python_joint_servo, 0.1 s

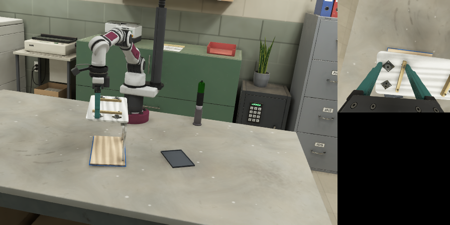R joints 0 52 43 -31 102 -142, 537 6 209, 0 0 -100, -94 -35 0, 66. Camera 1778 473 669, -94 -15 -32, -19 98 9
arm.servo_j([-0.009, 0.913, 0.758, -0.543, 1.775, -2.473])
arm.gripper.move(0.066)

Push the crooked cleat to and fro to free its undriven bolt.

arm.servo_j([-0.005, 0.894, 0.741, -0.565, 1.823, -2.526])
arm.gripper.move(0.027)
